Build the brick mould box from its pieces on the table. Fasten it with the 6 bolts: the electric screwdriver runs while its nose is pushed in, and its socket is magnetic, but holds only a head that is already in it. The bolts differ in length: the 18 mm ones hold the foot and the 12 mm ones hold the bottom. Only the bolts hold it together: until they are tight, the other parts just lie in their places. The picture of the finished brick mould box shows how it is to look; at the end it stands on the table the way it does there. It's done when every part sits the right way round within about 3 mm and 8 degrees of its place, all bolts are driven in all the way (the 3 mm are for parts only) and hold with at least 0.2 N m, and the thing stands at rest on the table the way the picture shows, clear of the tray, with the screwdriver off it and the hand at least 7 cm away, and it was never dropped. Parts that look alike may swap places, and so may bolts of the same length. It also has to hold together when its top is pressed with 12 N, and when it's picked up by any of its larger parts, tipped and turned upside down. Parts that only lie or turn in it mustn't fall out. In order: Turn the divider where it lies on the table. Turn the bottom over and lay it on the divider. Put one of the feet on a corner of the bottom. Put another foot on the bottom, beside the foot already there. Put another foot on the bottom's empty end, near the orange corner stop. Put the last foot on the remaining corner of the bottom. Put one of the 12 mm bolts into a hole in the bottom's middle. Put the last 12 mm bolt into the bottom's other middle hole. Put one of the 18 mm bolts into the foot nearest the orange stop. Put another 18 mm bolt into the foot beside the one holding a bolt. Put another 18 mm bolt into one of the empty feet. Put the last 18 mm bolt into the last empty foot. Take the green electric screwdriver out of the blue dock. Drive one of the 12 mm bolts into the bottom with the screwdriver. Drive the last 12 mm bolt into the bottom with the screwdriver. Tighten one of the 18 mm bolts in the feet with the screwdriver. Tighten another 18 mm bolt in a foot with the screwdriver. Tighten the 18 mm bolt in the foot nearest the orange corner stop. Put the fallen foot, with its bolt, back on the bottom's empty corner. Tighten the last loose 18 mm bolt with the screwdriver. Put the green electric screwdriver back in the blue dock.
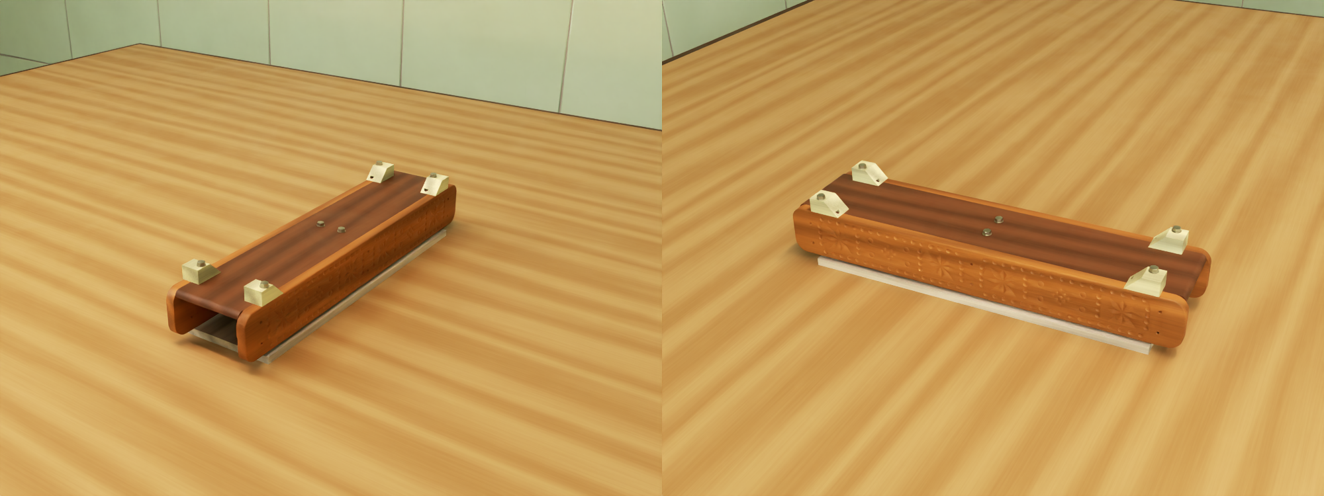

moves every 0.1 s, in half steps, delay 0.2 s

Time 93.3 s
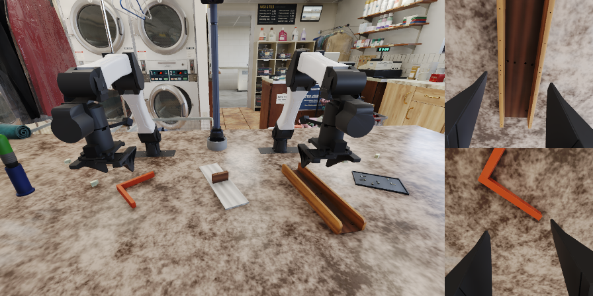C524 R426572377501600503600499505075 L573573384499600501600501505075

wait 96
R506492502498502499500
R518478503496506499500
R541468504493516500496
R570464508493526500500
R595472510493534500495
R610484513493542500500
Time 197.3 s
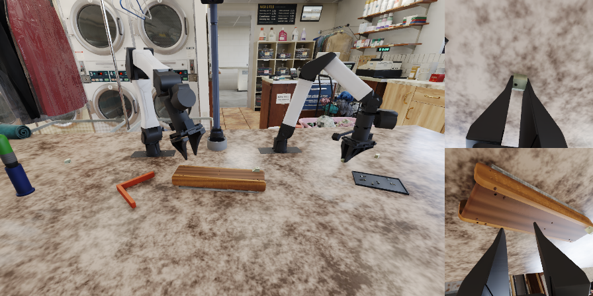C524 R469575405534591477579486560036 L632597438501600500477500597015

R385508529514546500500
R383512531514548500500
R383516531514548500500
R381516534514550500500
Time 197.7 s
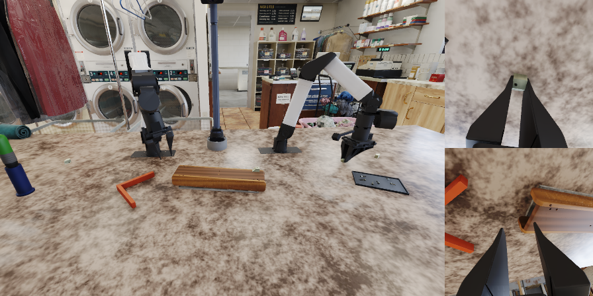C524 R446577408525593474593484532036 L632597438501600500477500597015

R380512536516552501504
R378508532515554503500
R381506527515554503500
R387506526516550501500
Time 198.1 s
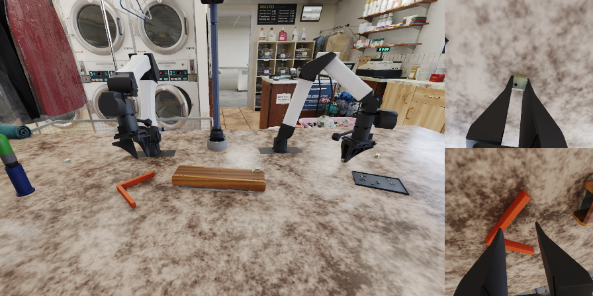C524 R423579412513596475599485497040 L632597438501600500477500597015

R388502527516548501500
R385498529513544499500
R383498535512544501500
R382500540513544499500
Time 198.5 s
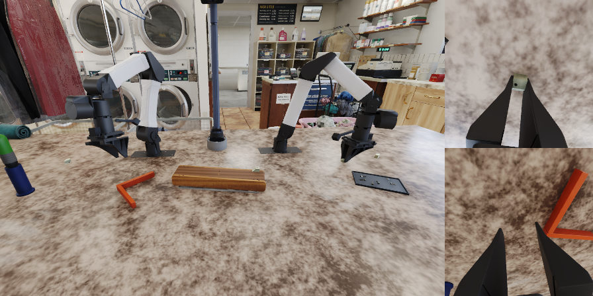C524 R401580417505598481593488464040 L632597438501600500477500597015

R384500544514544498500
R384496548512544496500
R384492551512546496500
R387494553514548498500
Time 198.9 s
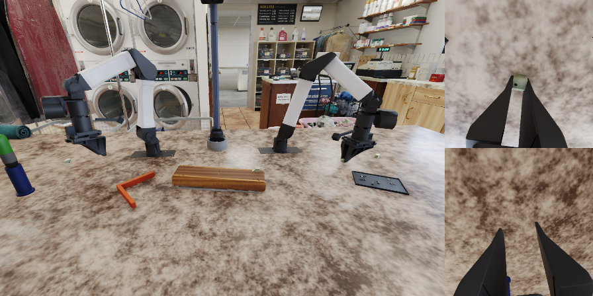C524 R379580424501599487578491438040 L632597438501600500477500597015

R390496550514548498500
R390498543513548499500
R389498537513548499500
R393506538512544501500
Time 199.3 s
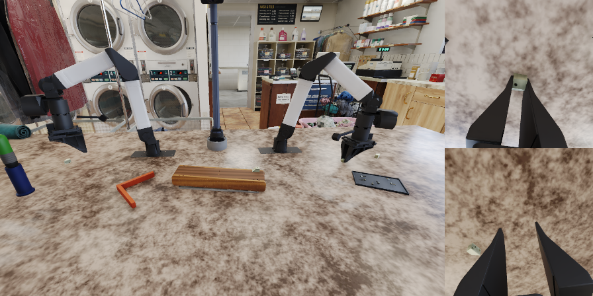C524 R358579433499600494555496417040 L632597438501600500477500597015

R405514541512540501500
R424522539510534500500
R440524534508530499500
R454524524506522499500
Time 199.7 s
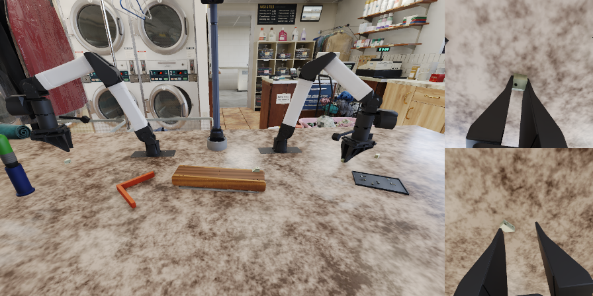C524 R342580438497600500535501406040 L632597438501600500477500597015

R465522515504514501500
R479516510
hold
R492504504502504501500
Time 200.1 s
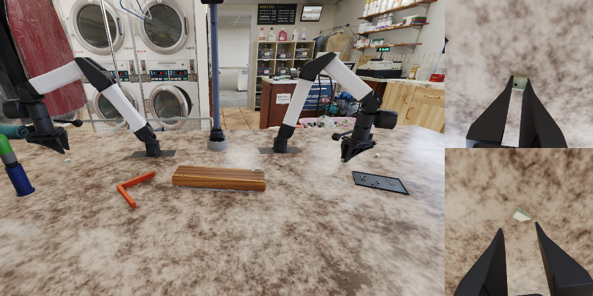C524 R334584442497600503524504403040 L632597438501600500477500597015

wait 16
L497500498499502502500
L492482487498512499500
L487470474498526499500
L484466457498542499500
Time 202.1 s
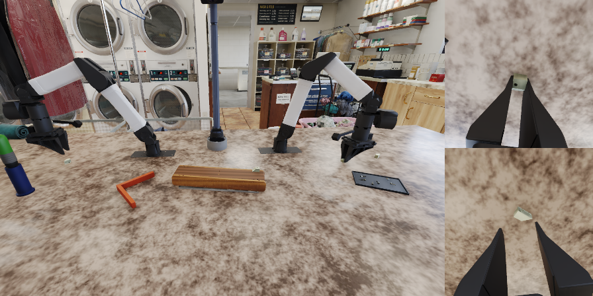C524 R334584442497600503523504403040 L631597437501600500478500598015

L478470444498556499500
L473472435498568499500
L465474432500572500500
L459474433499574502500
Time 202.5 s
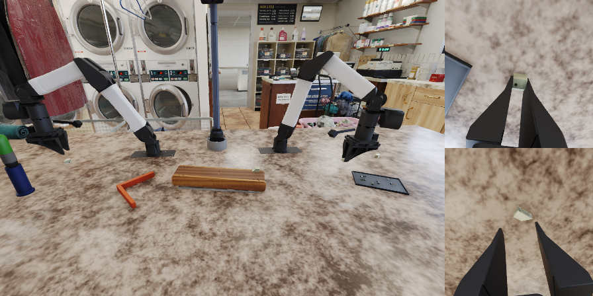C524 R334584442497600503523504403040 L627592430500600501506499600015

L453480435500576503500
L447484439502576501500
L445486439502576501500
L440486439502576501500
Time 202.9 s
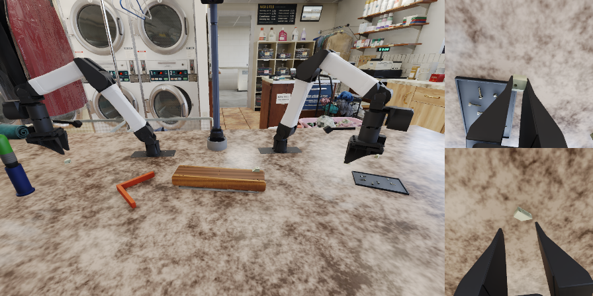C524 R334584442497600503523504403040 L618588416500600500557500582015

L438488442502576501500
L436490445503576500500
L433492449503576500500
L433494449503576500500
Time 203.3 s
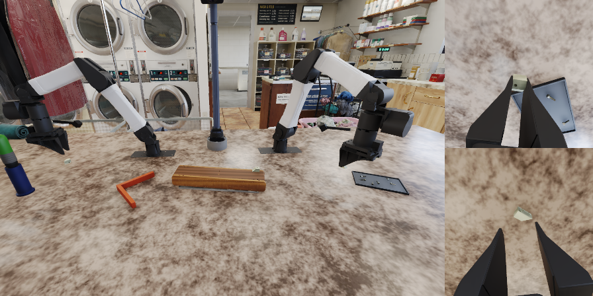C524 R334584442497600503523504403040 L606585405500600499589500546015

L429496451503576500500
L426494453503576500500
L419492456503576500500
L415492458501576498500
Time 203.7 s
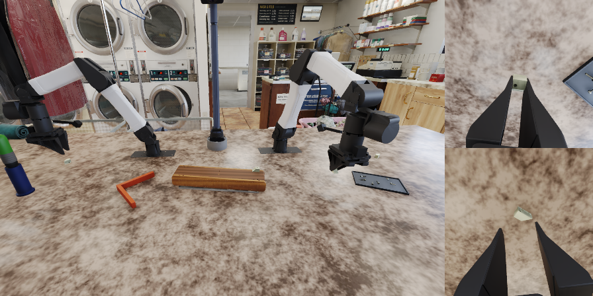C524 R334584442497600503523504403040 L595585396500600499600500505015

L415494465501574498500
L414494469502574497500
L411494474502576497500
L406494478501576498500
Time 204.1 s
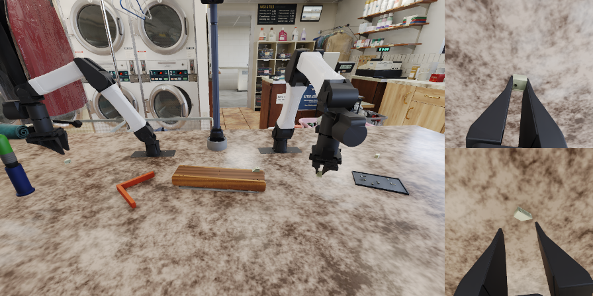C524 R334584442497600503523504403040 L578583389499600499591500457015

L401496485501576498500
L400496489501574498500
L397498494502576497500
L397500501502574497500
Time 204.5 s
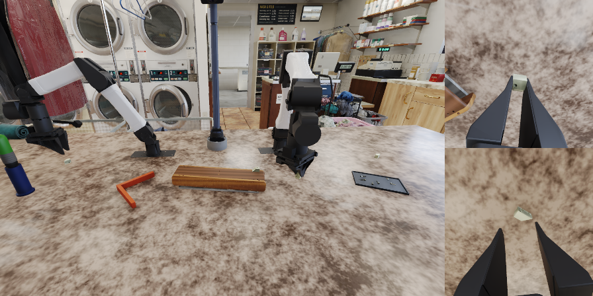C524 R334584442497600503523504403040 L558582385499600499555500417015

L402502505501568498500
L413504505500558500500
L428506506500548500500
L442508506500536500500
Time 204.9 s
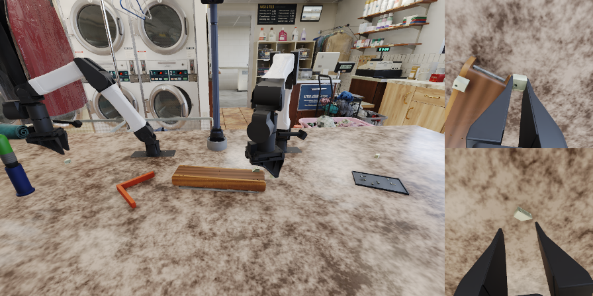C524 R334584442497600503523504403040 L539582385499600499515499401015

L457510506500528500500
L471512507501520498500
L481514506501514498500
L485516507503510500500
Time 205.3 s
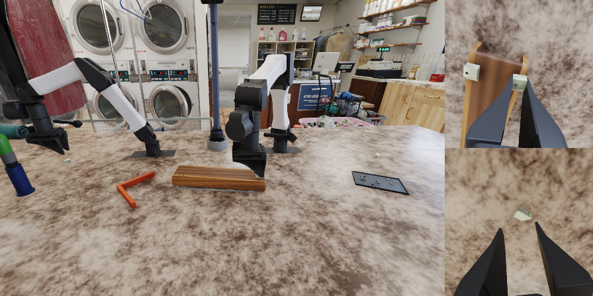C524 R334584442497600503523504403040 L531583387499600500496499400015

L491518506
L495516507
hold
hold
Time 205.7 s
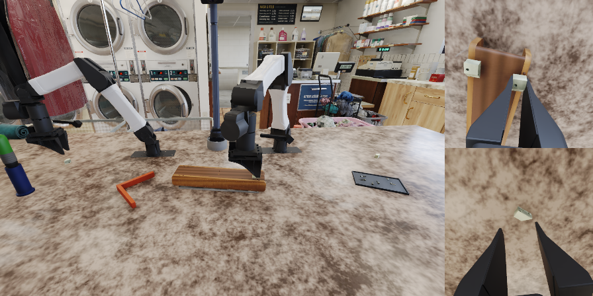C524 R334584442497600503523504403040 L530583387498600500493499400015

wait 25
L499508502498506499500
L501500496493510500500
L503498495490510500500
L502500494493506500500
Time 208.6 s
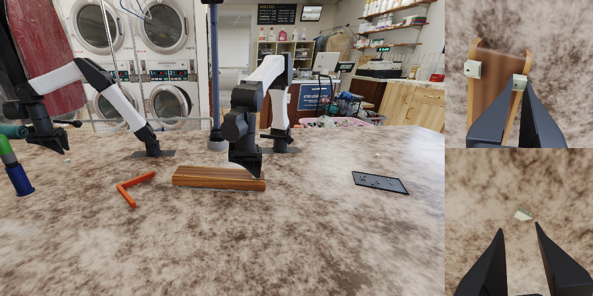C524 R334584442497600503523504403040 L530584387498600499492499400015

L501506496496504499500
L501510498498504499500
L501512496
L499508492497502500500
L498508489
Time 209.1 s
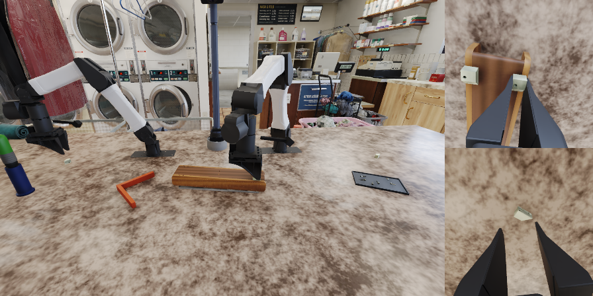C524 R334584442497600503523504403040 L531585387499600498489498401015

L500506490
L501504491
L499498492494502501500
L497498493493502503500
L498502496
L500504497
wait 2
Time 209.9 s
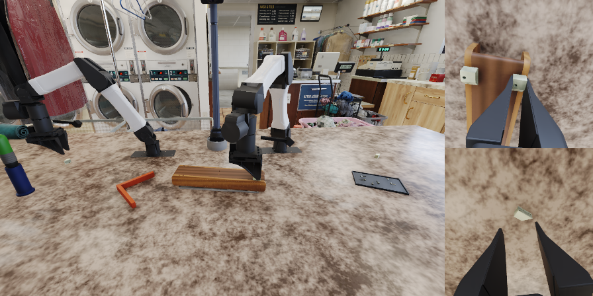C524 R334584442497600503523504403040 L530585387498600496489496401015

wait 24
L500500497
L501488496
L503480495497500500500
L501488491497498500500
L501500484497496500500
L504508488
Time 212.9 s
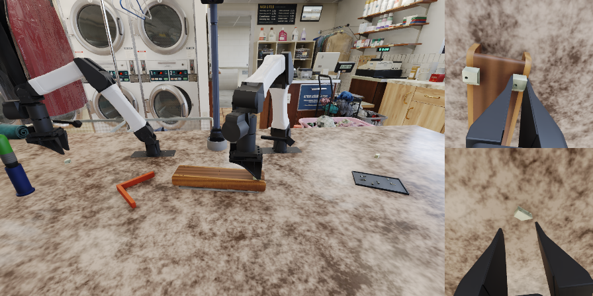C524 R334584442497600503523504403040 L531585387498600497489497401015

L505512493500498497500
L504516498
L504516498
L501512496500498500500
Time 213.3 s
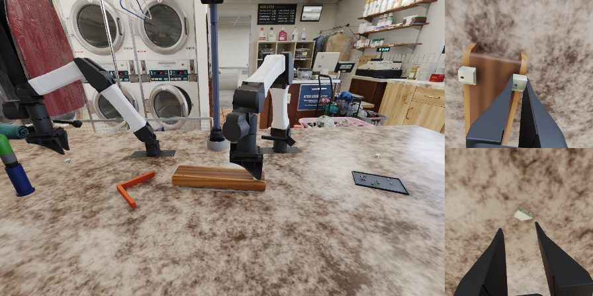C524 R334584442497600503523504403040 L531585386498600496490496401015

L499508492
hold
L499506494501500498500
L500500497498500499500
L500498497496500502500
L500500500
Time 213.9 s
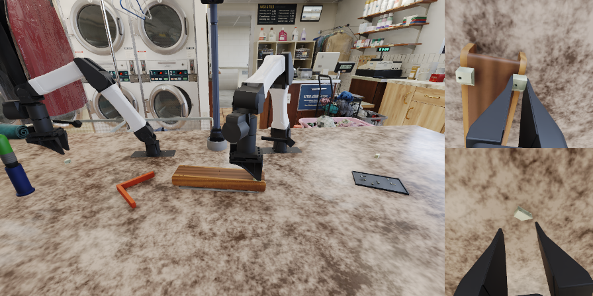C524 R334584442497600503523504403040 L531585386498600496489496401015

L498504503499500502500
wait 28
L500494500497500500500
L500480497
L497484500500500500500
L491496506503502500500
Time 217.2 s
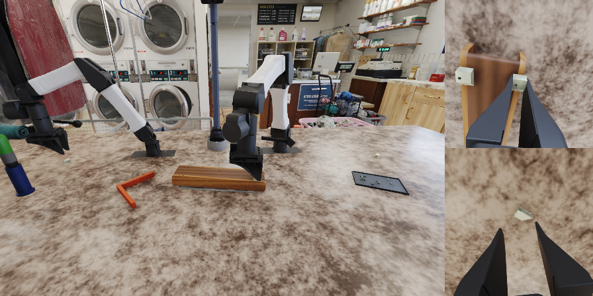C524 R334584442497600503523504403040 L531585386498600495489495401015

L491506503503502500500
L492512501
L494516501
L496518502
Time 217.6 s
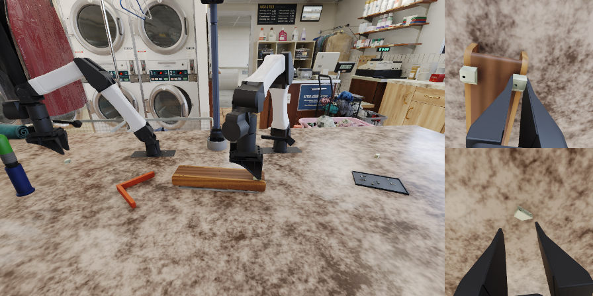C524 R334584442497600503523504403040 L530585387498600496489496401015

L494514501502500501500
L495510497502500501500
L498508496
L500508497503500500500
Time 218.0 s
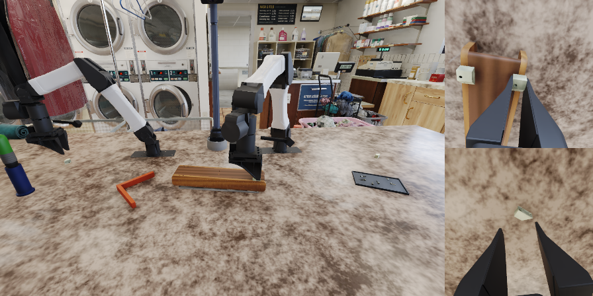C524 R334584442497600503523504403040 L530585386498600496489495401015

L497504500
L496500502499500502500
L498502503
L495506507500500503500
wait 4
L497506508
hold
hold
hold
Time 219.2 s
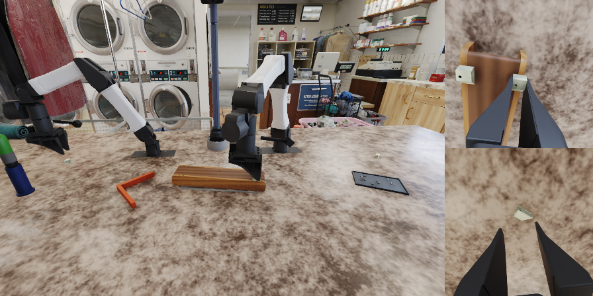C524 R334584442497600503523504403040 L530585386497600495489495401015

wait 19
L497500505
L496486502499500502500
L494480501
L496488502502500501500
L496500502503500500500
L495508504
L495512504
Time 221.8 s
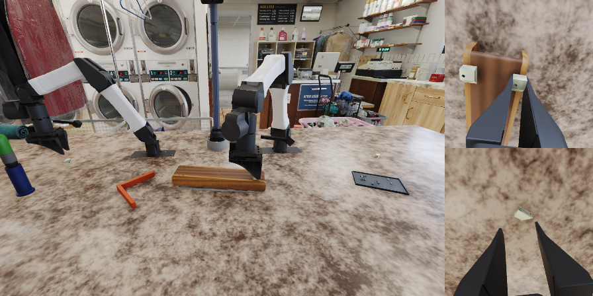C524 R334584442497600503523504403040 L530585387498600496489496401015

L497514505
L498516503
L496512499503500500500
L495508497502500501500
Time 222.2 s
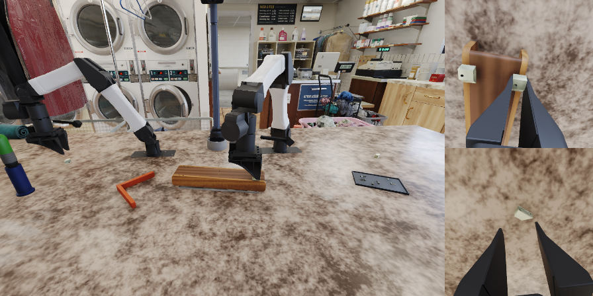C524 R334584442497600503523504403040 L530585386498600496489495401015

L498506496
L497504498
L496498499499500502500
L496498499498500503500
L496500502
L495502504
hold
L496502502500500503500
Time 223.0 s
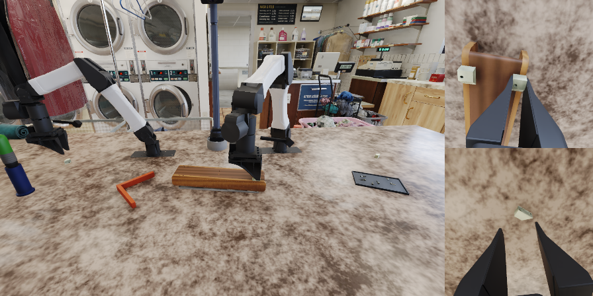C524 R334584442497600503523504403040 L530586387498600496489495401015

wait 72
R497502500502496501500 L496498502499500502514
R500500497502486501500 L496496499499502502513
R502500497503472502505 L498490499
R503504495503458502500 L497480500498502503500
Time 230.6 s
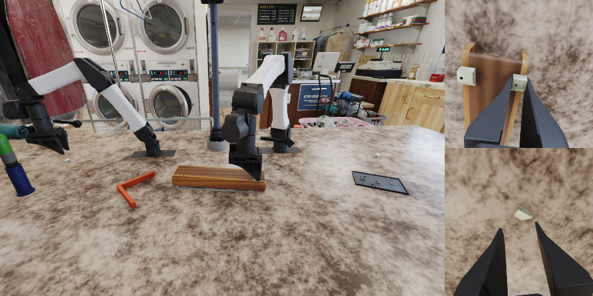C524 R334584442497600503525504403040 L530586387498600495489495401029

R507506493502448501500 L496470499
R505504493502440501500 L498460496
R502502494503436502500 L507454497495496504500
R500502493503440502500 L532452503494484501500
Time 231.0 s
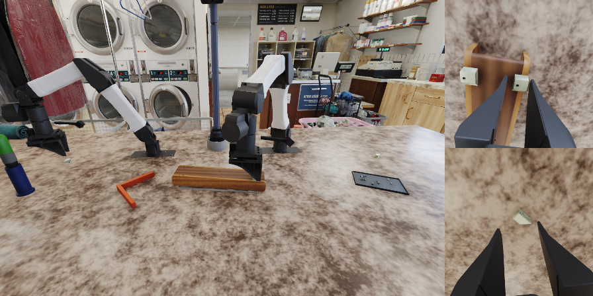C524 R335586441497600504550505413045 L531584387498600496489496401028

R503504492502446501503 L562456509494466501500
R502504494502456501500 L591468517492448501500
R502504494500464503496 L609482529493438503505
R499504494500472503500 L617494542494434501500
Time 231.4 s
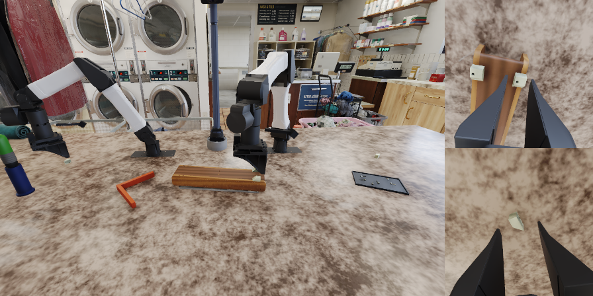C524 R335588440497600504578505437048 L538577387498600493502493400028

R498502496500482503500 L613498545494432501500
L607502546493432503500
L606504544493432503500
L606508544493434503500
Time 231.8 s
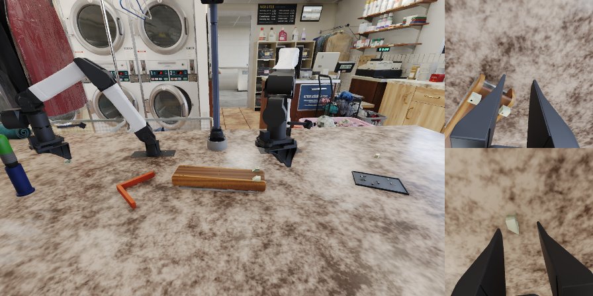C524 R335589439497600504586505449044 L559577395501600490543491410033

L607510546492432501500
L609512547492432501500
L606510547493430503505
L602506549493430503500
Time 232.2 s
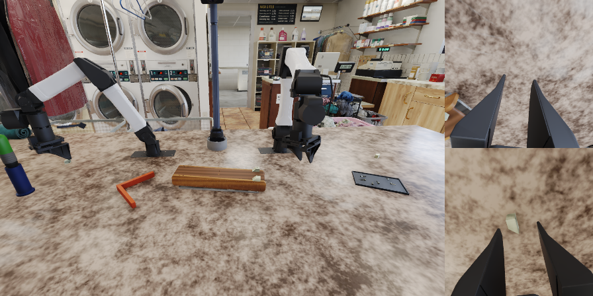C524 R335589439496600504586505449044 L576578402504599488574489433033

L599504550493428503503
L603504545492428504500
L608504544492426504500
L608504544494428505500
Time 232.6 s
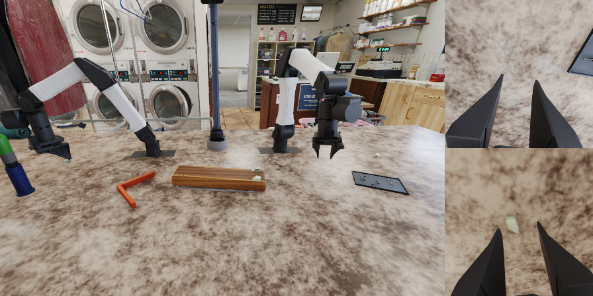C524 R335589439496600504586505449044 L596580411509599487595488472036

L607502543495430504500
L611500541492432501500
L612500542492432501504
L610500545493432503500
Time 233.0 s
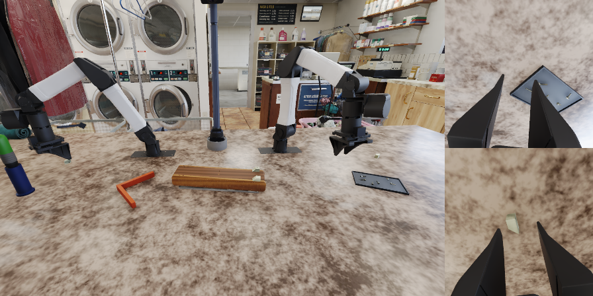C524 R335589439496600504586505449044 L619580421513599489596490524036

L608502551493432503500
L604504558493434503500
L604506560495434504500
L603504559495434504500
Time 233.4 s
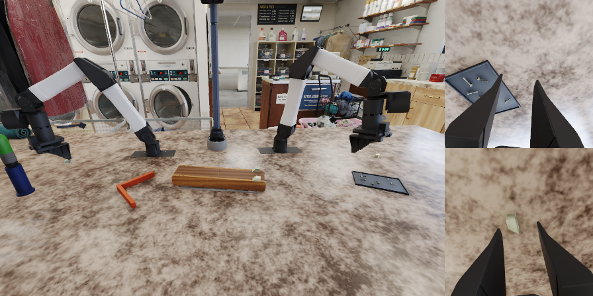C524 R335589439496600504586505449044 L637580429517598491580492559040

L596502557495436504500
L590504553495440504500
L577508547495448504500
L563516539496458502500
